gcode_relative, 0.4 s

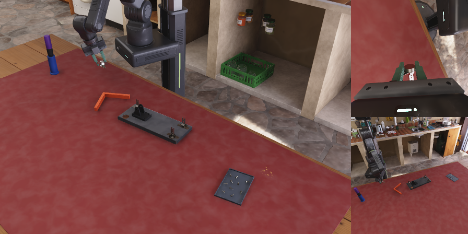R 356 170 101, -29 -6 -96, -95 16 27, 28. Base. Camera 864 1816 971, -40 -70 -59, -87 50 0

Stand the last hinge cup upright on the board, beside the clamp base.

G91 G1 X5.0 Y1.2 Z6.3 A5.9 B0.6 C25.0 S25.3
